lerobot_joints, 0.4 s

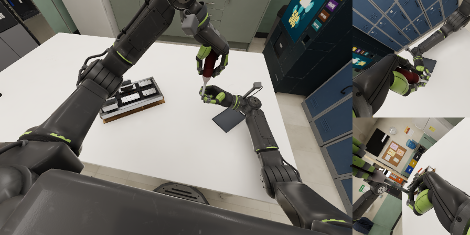R joints 33 13 -21 67 118 -78 9, 476 -7 154, -62 77 15, 78 63 1, 0, tips 19 41 106, 19 54 107, 7 45 63, -10 43 56, -22 42 51. L joints 77 14 -47 89 80 -94 -13, 479 -13 275, 2 4 -100, -20 98 4, 27, tips 14 -23 124, 24 -64 125, 6 -65 125, -10 -42 57, -22 -42 51. Torso joints 357. Base. Head 12 56. Camera 94 14 554, 55 12 -83, 21 -98 0
{"right_j1.pos": 32.9, "right_j2.pos": 12.7, "right_j3.pos": -20.9, "right_j4.pos": 67.4, "right_j5.pos": 117.6, "right_j6.pos": -77.5, "right_j7.pos": 8.8, "right_grip.pos": 0, "right_thumb_x.pos": 18.7, "right_thumb_y.pos": 40.9, "right_thumb_z.pos": 105.6, "right_index_x.pos": 19.4, "right_index_y.pos": 53.7, "right_index_z.pos": 106.9, "right_middle_x.pos": 6.6, "right_middle_y.pos": 44.8, "right_middle_z.pos": 63.0, "right_ring_x.pos": -10.1, "right_ring_y.pos": 43.1, "right_ring_z.pos": 55.9, "right_little_x.pos": -21.7, "right_little_y.pos": 42.0, "right_little_z.pos": 51.0, "left_j1.pos": 77.0, "left_j2.pos": 14.5, "left_j3.pos": -46.7, "left_j4.pos": 89.3, "left_j5.pos": 80.1, "left_j6.pos": -94.2, "left_j7.pos": -12.8, "left_grip.pos": 28, "left_thumb_x.pos": 14.3, "left_thumb_y.pos": -23.0, "left_thumb_z.pos": 124.1, "left_index_x.pos": 24.3, "left_index_y.pos": -63.9, "left_index_z.pos": 125.1, "left_middle_x.pos": 5.7, "left_middle_y.pos": -65.2, "left_middle_z.pos": 124.9, "left_ring_x.pos": -10.2, "left_ring_y.pos": -41.9, "left_ring_z.pos": 56.9, "left_little_x.pos": -22.0, "left_little_y.pos": -42.0, "left_little_z.pos": 50.7, "t1.pos": 356.8, "forward.pos": 0.0, "left.pos": 0.0, "turn_left.pos": 0.0, "pan.pos": 11.8, "tilt.pos": 55.6}

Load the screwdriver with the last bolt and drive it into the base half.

{"right_j1.pos": 32.8, "right_j2.pos": 12.6, "right_j3.pos": -20.9, "right_j4.pos": 67.9, "right_j5.pos": 117.5, "right_j6.pos": -77.2, "right_j7.pos": 9.2, "right_grip.pos": 0, "right_thumb_x.pos": 19.3, "right_thumb_y.pos": 43.9, "right_thumb_z.pos": 104.3, "right_index_x.pos": 20.2, "right_index_y.pos": 50.4, "right_index_z.pos": 104.9, "right_middle_x.pos": 6.6, "right_middle_y.pos": 44.8, "right_middle_z.pos": 63.0, "right_ring_x.pos": -10.3, "right_ring_y.pos": 43.5, "right_ring_z.pos": 55.7, "right_little_x.pos": -21.3, "right_little_y.pos": 42.0, "right_little_z.pos": 50.9, "left_j1.pos": 77.1, "left_j2.pos": 14.5, "left_j3.pos": -46.7, "left_j4.pos": 89.3, "left_j5.pos": 80.2, "left_j6.pos": -94.3, "left_j7.pos": -12.8, "left_grip.pos": 12, "left_thumb_x.pos": 15.4, "left_thumb_y.pos": -38.0, "left_thumb_z.pos": 120.7, "left_index_x.pos": 22.8, "left_index_y.pos": -55.1, "left_index_z.pos": 122.6, "left_middle_x.pos": 5.6, "left_middle_y.pos": -57.3, "left_middle_z.pos": 121.9, "left_ring_x.pos": -10.1, "left_ring_y.pos": -42.1, "left_ring_z.pos": 56.4, "left_little_x.pos": -21.6, "left_little_y.pos": -41.7, "left_little_z.pos": 50.8, "t1.pos": 356.8, "forward.pos": 0.0, "left.pos": -0.1, "turn_left.pos": 0.0, "pan.pos": 11.9, "tilt.pos": 55.6}
